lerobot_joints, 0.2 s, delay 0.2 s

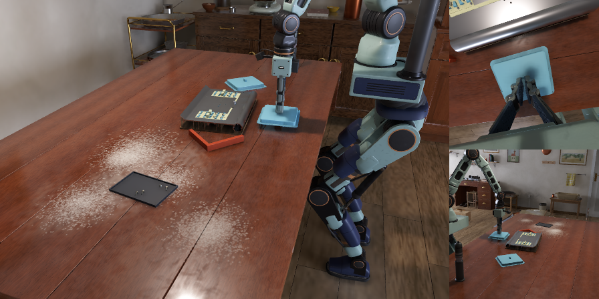R joints -42 25 -2 126 1 29 35, 319 248 59, 0 -1 -100, 10 -99 1, 7. Torso joints 305. Base. Camera 100 1425 554, 29 -82 -49, -94 -34 0
{"j1.pos": -42.1, "j2.pos": 25.4, "j3.pos": -1.6, "j4.pos": 125.9, "j5.pos": 1.0, "j6.pos": 29.2, "j7.pos": 34.5, "grip.pos": 5, "t1.pos": 304.7, "forward.pos": 0.0, "left.pos": 0.0, "turn_left.pos": 0.0}

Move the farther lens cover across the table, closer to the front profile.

{"j1.pos": -42.1, "j2.pos": 27.7, "j3.pos": -1.3, "j4.pos": 126.2, "j5.pos": 1.2, "j6.pos": 26.6, "j7.pos": 34.5, "grip.pos": 0, "t1.pos": 304.8, "forward.pos": 0.0, "left.pos": 0.0, "turn_left.pos": 0.0}
